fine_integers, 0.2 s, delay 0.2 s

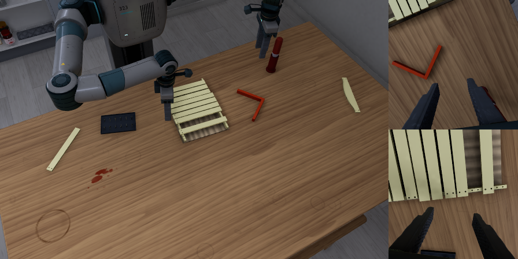R 504 -44 91, 0 -3 -100, 93 -37 1, 72. L 481 402 217, 0 0 -100, -94 34 0, 52. Base. Camera 1269 -336 1133, -50 27 -82, 46 89 2
50374,-4425,9107,25757,17554,-205,7192,48108,40189,21741,-18102,25667,5,5211,0,0,0

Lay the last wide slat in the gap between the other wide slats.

49464,-14860,10985,29389,10439,-118,7191,48093,40136,21759,-18096,25663,18,5211,0,-6,-1
